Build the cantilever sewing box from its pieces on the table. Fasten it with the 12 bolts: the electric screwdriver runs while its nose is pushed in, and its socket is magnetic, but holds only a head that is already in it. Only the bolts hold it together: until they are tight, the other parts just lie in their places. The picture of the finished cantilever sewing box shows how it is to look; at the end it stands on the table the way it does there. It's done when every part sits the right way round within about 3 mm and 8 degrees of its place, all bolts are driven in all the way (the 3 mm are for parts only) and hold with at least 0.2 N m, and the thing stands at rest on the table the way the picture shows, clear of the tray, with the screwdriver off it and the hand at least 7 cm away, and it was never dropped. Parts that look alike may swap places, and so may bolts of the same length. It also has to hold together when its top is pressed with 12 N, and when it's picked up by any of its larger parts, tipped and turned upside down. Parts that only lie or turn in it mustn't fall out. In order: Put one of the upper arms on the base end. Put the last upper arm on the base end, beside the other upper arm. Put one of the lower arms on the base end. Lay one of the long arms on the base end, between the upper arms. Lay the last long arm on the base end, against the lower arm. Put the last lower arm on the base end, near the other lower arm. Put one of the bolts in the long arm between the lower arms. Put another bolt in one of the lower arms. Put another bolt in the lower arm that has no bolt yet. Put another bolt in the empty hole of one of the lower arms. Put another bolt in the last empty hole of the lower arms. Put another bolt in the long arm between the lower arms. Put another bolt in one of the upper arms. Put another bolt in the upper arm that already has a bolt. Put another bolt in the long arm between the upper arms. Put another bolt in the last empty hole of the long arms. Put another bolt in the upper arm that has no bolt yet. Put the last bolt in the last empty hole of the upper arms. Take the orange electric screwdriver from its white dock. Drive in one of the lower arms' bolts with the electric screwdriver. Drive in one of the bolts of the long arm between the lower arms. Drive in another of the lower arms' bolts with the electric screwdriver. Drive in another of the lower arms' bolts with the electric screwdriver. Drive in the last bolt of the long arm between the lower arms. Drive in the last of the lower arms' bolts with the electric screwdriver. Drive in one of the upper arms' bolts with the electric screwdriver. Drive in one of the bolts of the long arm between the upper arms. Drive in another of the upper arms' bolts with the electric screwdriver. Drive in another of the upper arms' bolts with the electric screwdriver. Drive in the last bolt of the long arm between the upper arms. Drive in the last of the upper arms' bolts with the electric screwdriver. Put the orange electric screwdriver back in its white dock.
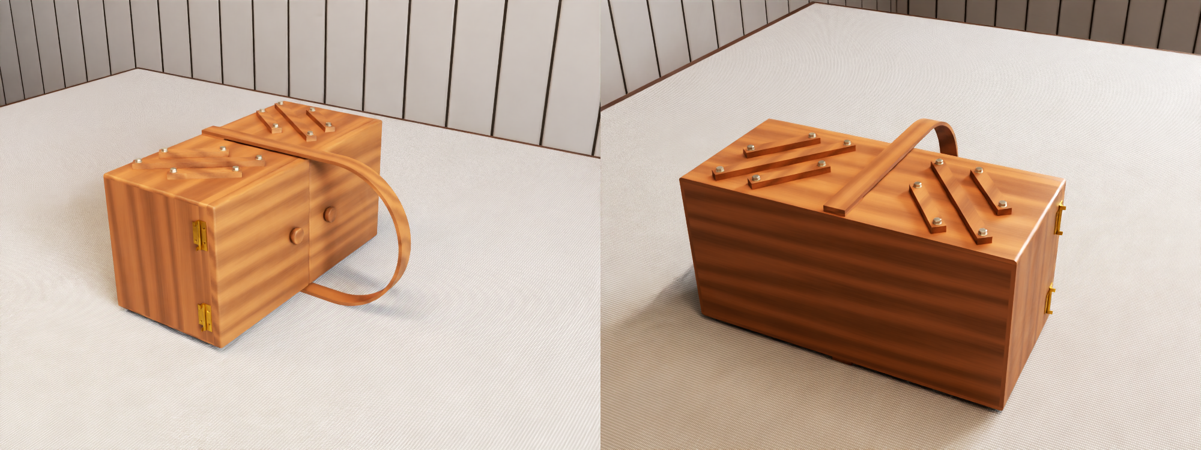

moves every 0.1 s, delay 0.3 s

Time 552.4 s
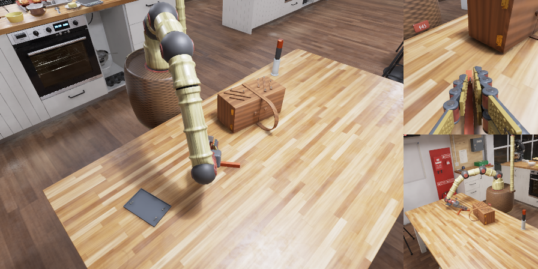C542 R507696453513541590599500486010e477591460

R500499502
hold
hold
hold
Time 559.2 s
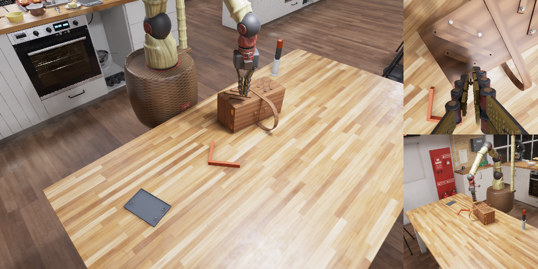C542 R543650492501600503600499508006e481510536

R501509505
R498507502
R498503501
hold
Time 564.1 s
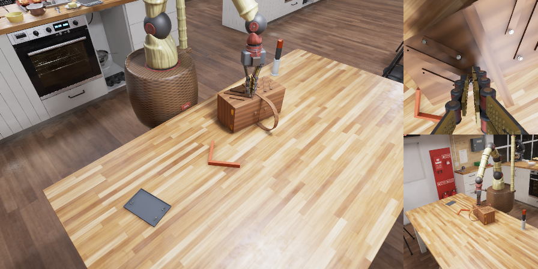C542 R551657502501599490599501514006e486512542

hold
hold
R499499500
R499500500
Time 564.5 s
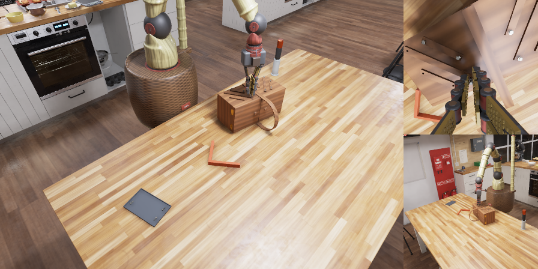C542 R551658502501599490599501514006e486512542

R498501500
R498501500
R499502500
R499498500
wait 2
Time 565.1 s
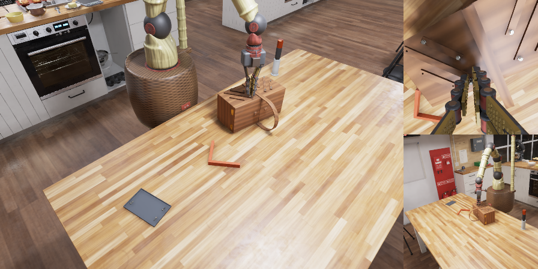C542 R551658502501599489599500514006e487513542

hold
hold
hold
hold
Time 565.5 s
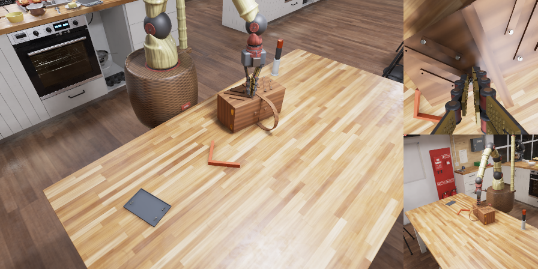C542 R551658502501599490599501514006e487513542

hold
R499497500
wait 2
R498498501
hold
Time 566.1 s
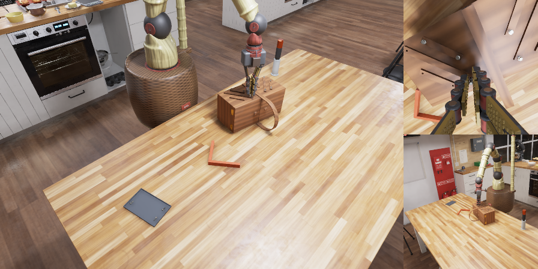C542 R551657502501599490599501514006e487512542

hold
hold
hold
hold
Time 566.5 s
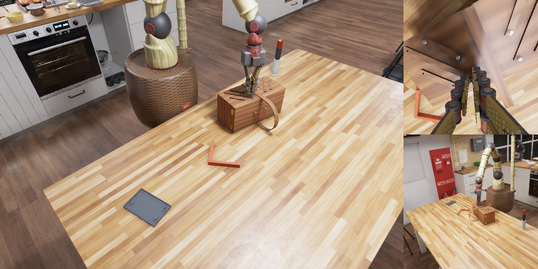C542 R551657502501599490599501514006e486512542

R499499500
hold
R498499501
R498499500
R498500500
hold
R499500500
R499500500
hold
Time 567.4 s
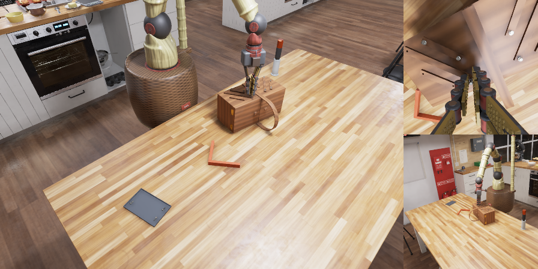C542 R551658502501599490599501514006e487512542

R498501500
hold
R498501500
R499501500
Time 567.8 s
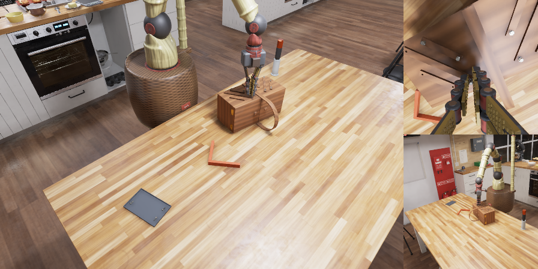C542 R551658502501599490599501514006e487513542

hold
R499500500
R499500500
hold
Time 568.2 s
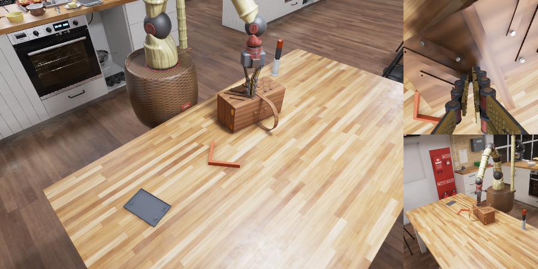C542 R551659502501599490599501514006e488513541

R498500500
hold
hold
hold
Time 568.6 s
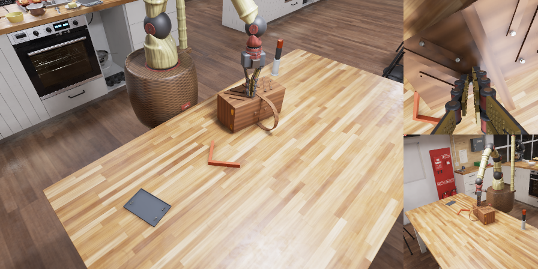C542 R551660502501599490599501514006e488513541

hold
hold
hold
R498500500500500500514
R498500500500500500507
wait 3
R499499500
hold
hold
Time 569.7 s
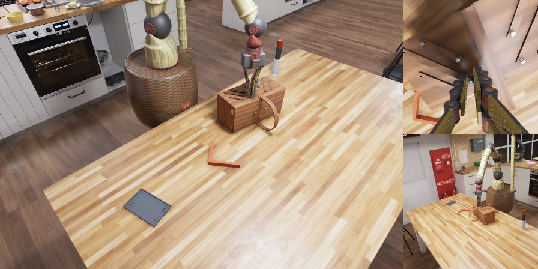C542 R551660502501599490599501514014e488513541

hold
hold
hold
hold
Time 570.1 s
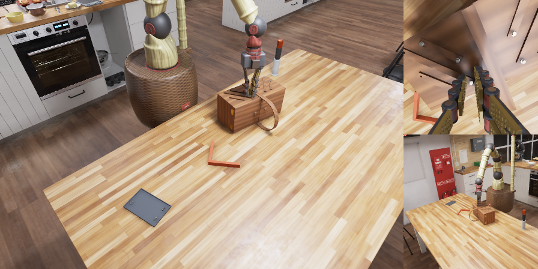C542 R551660502501599490599501514013e488513541

hold
hold
hold
hold
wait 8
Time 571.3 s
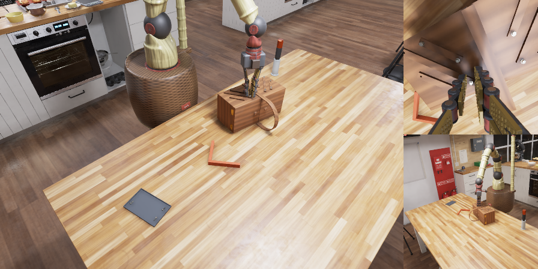C542 R551660502501599490599501514013e488513541

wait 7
R498496500
R498493499
R496488496
R493485493500501500500
R486485488500502500500
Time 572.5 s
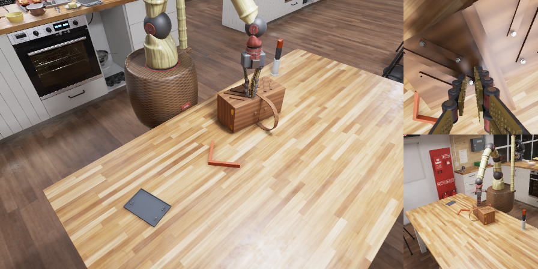C542 R551659502501599490599501514013e487513541

R478487481501503500504
R469492472501505500500
R463497465501507500500
R458502462501507500500
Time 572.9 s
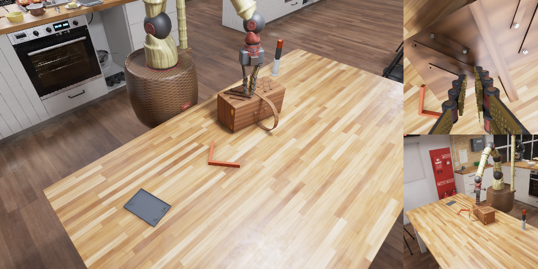C542 R547655499501599490599501512013e484511542

R456503461501507500496
R456505461501507500500
R457509462500507500500
R458512462500506500507
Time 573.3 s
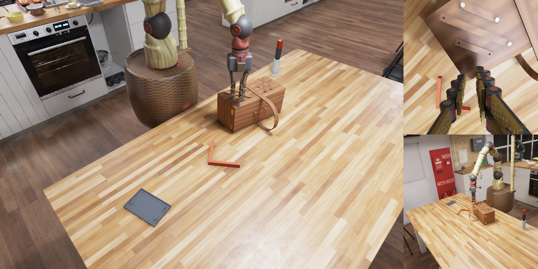C542 R532654485501600492600500504017e478510537

R458514461500506501500
R458514461500507501500
R459515462501507501500
R459513462500507500500
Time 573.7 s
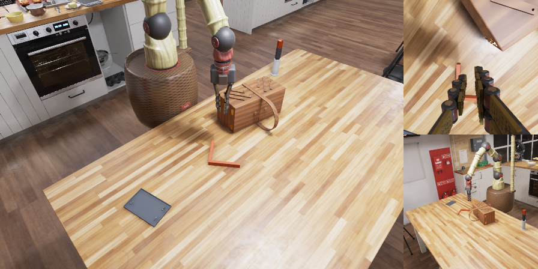C542 R516658469501600494600499495014e473511529

R459511460500507500500
R459511461500507501500
R460513463500506501500
R461515465500506501500
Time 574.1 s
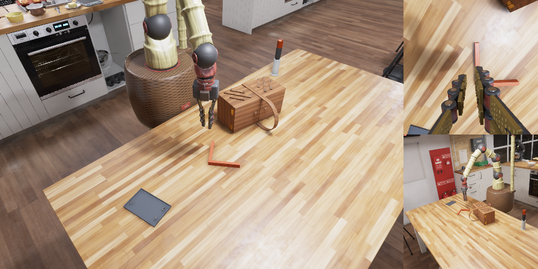C542 R500664453501600496599499485014e469515518

R461515466500507501500
R462516465500507501500
R462517464500507501500
R461517463500507501500
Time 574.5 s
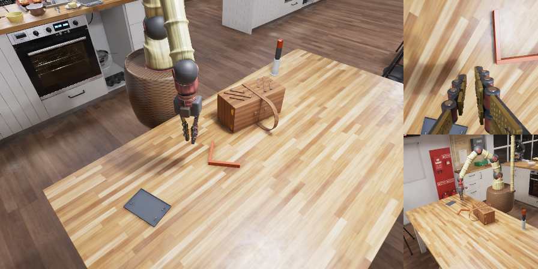C542 R484670438500600498597499476014e464521506

R460515462500507501500
R459513461499506501500
R459512462499506501500
R459512461499507500500
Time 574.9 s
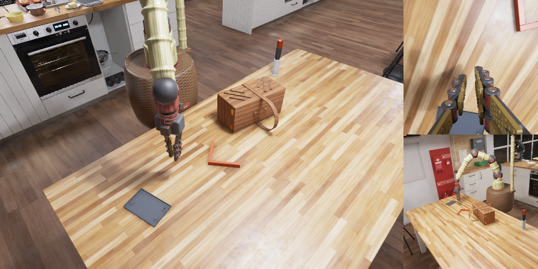C542 R468677423500600499594500466014e458529494

R460512460500507500500
R461514461500507501500
R462515464499506501500
R465515469499506501500
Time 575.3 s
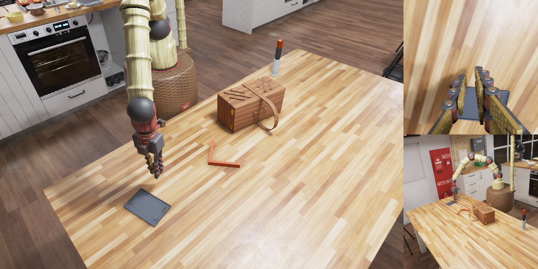C542 R452683407500600500591500458014e450538482

R470514474499505501500
R480515483499503501500
R489515490499502501500
R496512497
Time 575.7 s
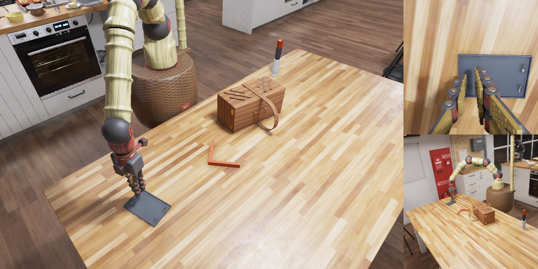C542 R437689392500600501587501450014e441550472

R499507500
R500502502499500500500
R501499502
hold
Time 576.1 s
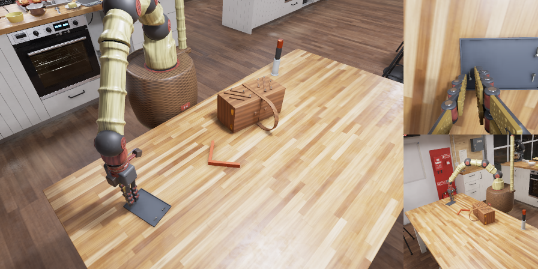C542 R432695388499600501585501448014e439558468

hold
R500498501
hold
hold
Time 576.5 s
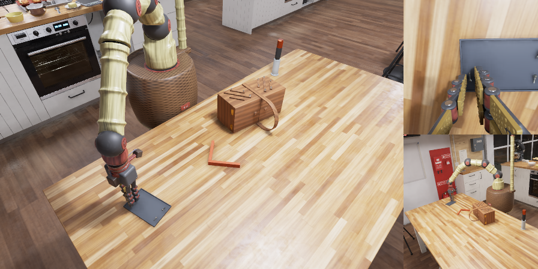C542 R432696388499600500585501448014e438558468

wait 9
R500498501500500500497
R500498501500500500507
hold
R500500502
R500501502500501500500
R500502502
R500502501
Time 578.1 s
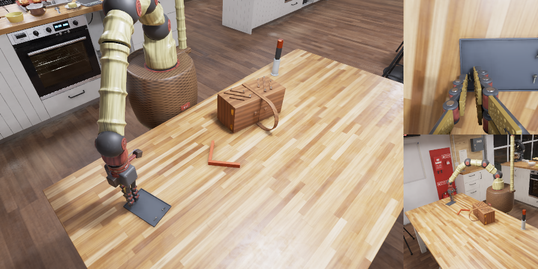C542 R432696388499600500585501448012e438558468

R501502502
R501501502
R501499501
R501498500
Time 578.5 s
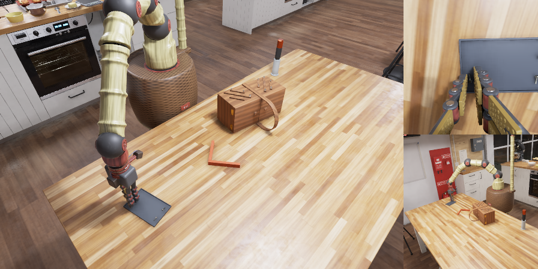C542 R432697388499600500585501447011e438559467

R502498500
R502498501
R502498501
R502498501
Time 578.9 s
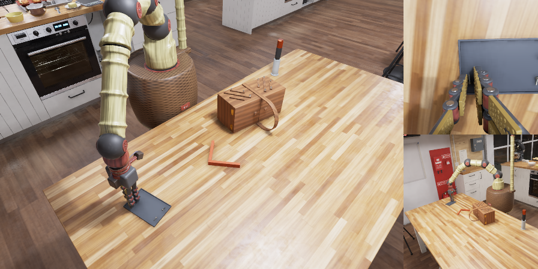C542 R433698388499600500585501447011e439560467

hold
R501499501
hold
R500500502
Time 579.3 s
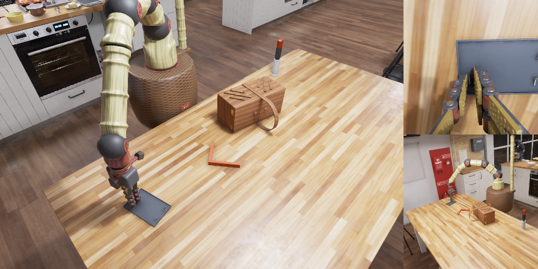C542 R433698388499600500585501447011e439560467

R500500502
R500500502
R500499501
R500499501499500500489
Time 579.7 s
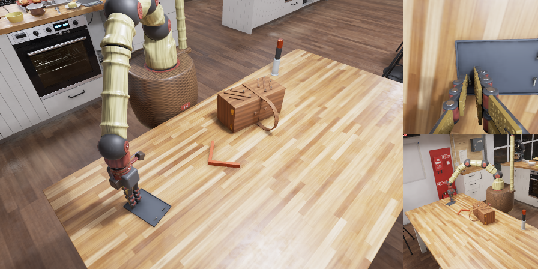C542 R434699388499600500585501447011e439560467

hold
hold
hold
hold
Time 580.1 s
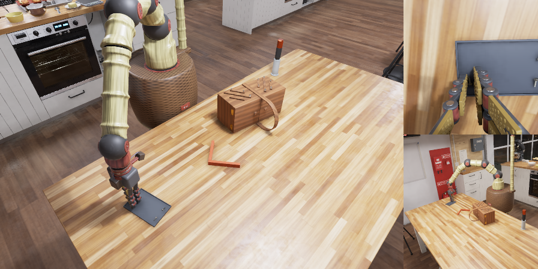C542 R434699388499600500585501447011e439560467

hold
hold
hold
hold
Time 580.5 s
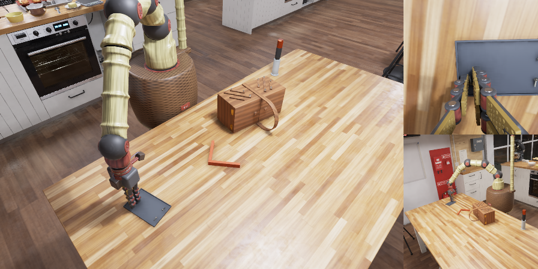C542 R434699388499600499585501447007e439560467

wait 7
R500497501
R500495501
R501491502
R503486504
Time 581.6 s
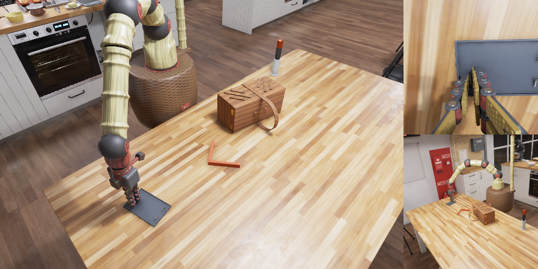C542 R434699388499600499585501447006e439560467

R508482509500499500500
R517482516
R526486525501498500500
R535490533501497500500
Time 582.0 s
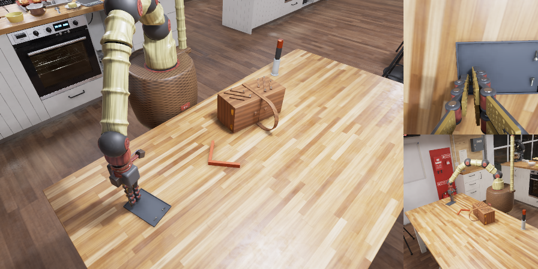C542 R434696389499600499585500447006e439558468

R542492538500496500500
R544495541500497500500
R544497542501497499500
R542498542501497499500
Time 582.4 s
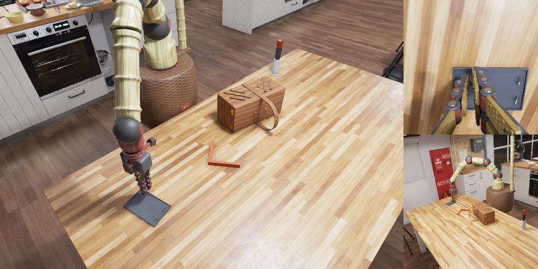C542 R446691399499600499587501450006e445550473

R541497541501496499500
R541496541501496500500
R542496539500497500500
R543497539500497499500
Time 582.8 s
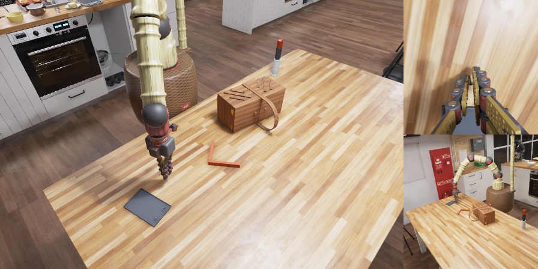C542 R463691416499600499589501454006e454541481

R543497540501497499500
R544497541501496499500
R544496541501496499500
R544496542500496499500
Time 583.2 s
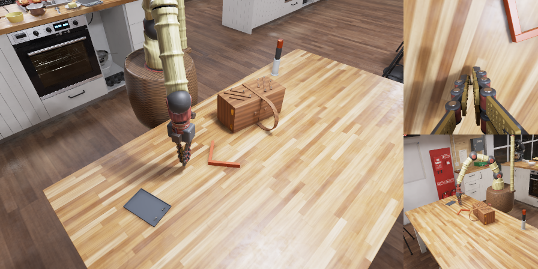C542 R480690432498600499591501458006e464536490

R541497541500497499500
R535500536501497499500
R528503527501498499500
R518508518
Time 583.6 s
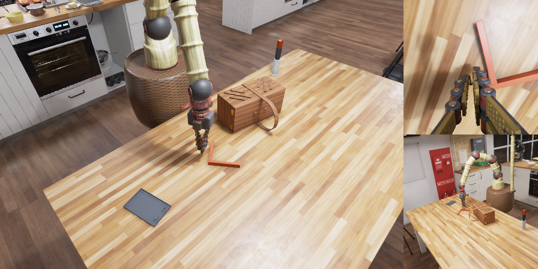C542 R498689448498600499593501463006e474532498

R510510510
R503510504
R500507501
R498504500
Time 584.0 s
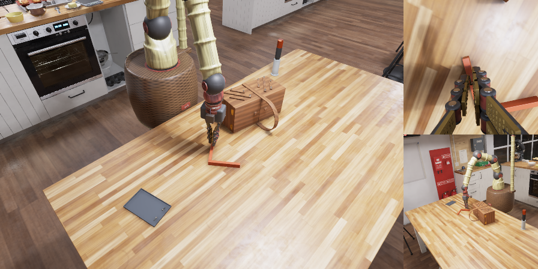C542 R508692459499600499594501466006e482532503

hold
R499499500
hold
R500499500500499500500
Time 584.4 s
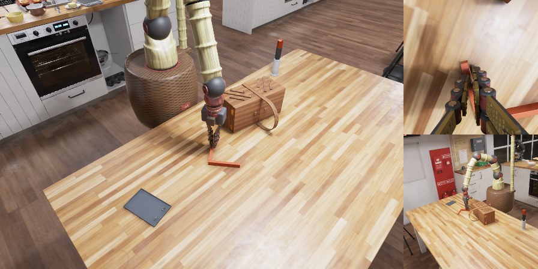C542 R508695459499600500594501465006e483534502

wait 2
R499498501
hold
R499498501500500500514
R499499500500500500504
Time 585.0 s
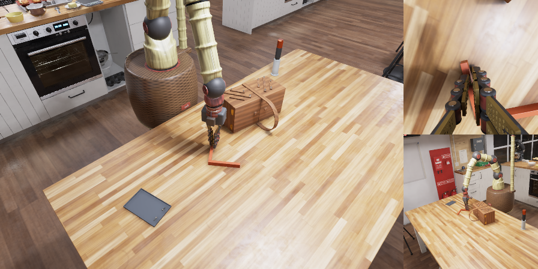C542 R509695458499600500594501466006e483534502

hold
hold
hold
R499498501501498500500
